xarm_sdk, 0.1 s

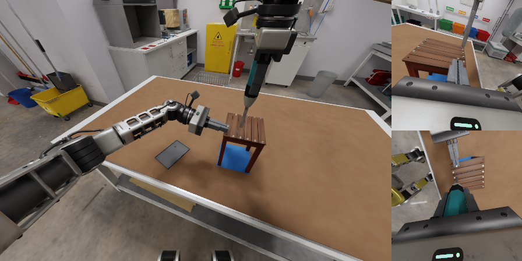R 443 -150 380, -1 -1 -100, 96 -27 0, 34. L 465 -105 211, -29 -94 -17, -96 29 0, 2. Base. Head 0 44. Camera 122 0 531, 72 0 -70, 0 -100 0
right.set_servo_cartesian([442.7, -150.1, 379.8, -179.8, 0.7, 74.2])
right.set_gripper_position(263)
left.set_servo_cartesian([464.8, -104.6, 211.3, 179.0, -80.3, -106.0])
left.set_gripper_position(13)
base.move(0.0, 0.0, 0.0)
head.move(-0.1, 44.1)

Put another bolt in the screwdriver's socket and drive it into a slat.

right.set_servo_cartesian([455.9, -124.1, 380.2, -180.1, 0.2, 74.2])
right.set_gripper_position(9)
left.set_servo_cartesian([464.8, -104.5, 208.6, 178.5, -79.9, -105.4])
left.set_gripper_position(0)
